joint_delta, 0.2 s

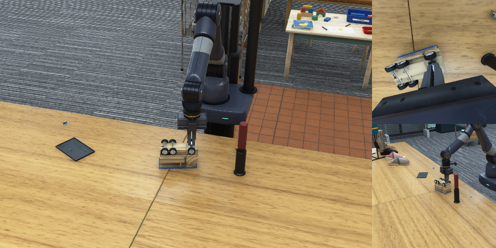R joints -2 39 84 0 57 165, 533 19 99, 0 0 -100, -30 95 0, 5. Torso joints 430. Base. Camera 2003 400 1120, -82 -23 -53, -27 96 1

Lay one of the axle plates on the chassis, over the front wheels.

R500501501500498501495 B500500500
